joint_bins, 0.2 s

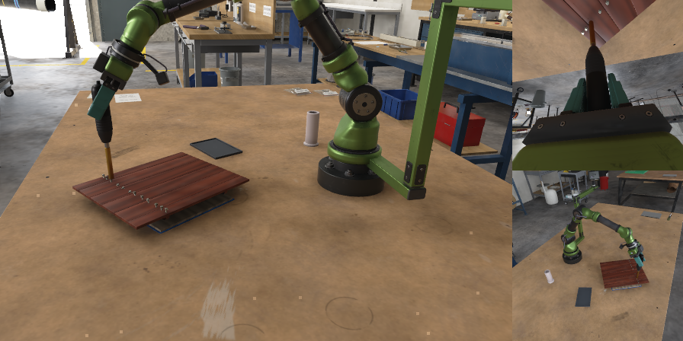R joints 12 31 11 79 -17 45 -12, 596 -38 208, 53 0 -85, 0 100 0, 38. Camera 472 911 459, -22 -89 -40, -97 23 2

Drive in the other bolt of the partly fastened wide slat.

129 128 128 130 129 126 128 1
